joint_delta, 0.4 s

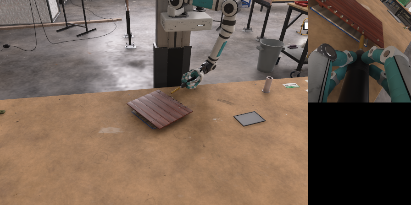R joints -49 84 112 -80 72 -54, 374 3 64, 53 -81 -25, -84 -46 -31, 27, tips 0 -21 144, 18 -6 144, 11 17 144, -15 18 145, -23 -7 145. Torso joints 822. Base. Camera 1743 -397 864, -82 11 -56, 14 99 0

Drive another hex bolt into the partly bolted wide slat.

R533509499463516511485t497517491i487509492m485484488r517471476l534514472 B500500500
